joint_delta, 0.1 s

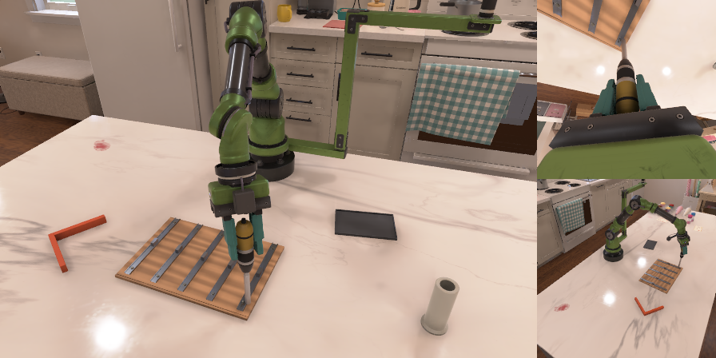R joints -7 31 8 84 -11 56 -41, 522 143 161, 27 19 -94, -60 80 -1, 35. Camera 988 351 632, -79 -28 -54, -33 95 -1

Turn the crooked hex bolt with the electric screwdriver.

R500498500497499505499465
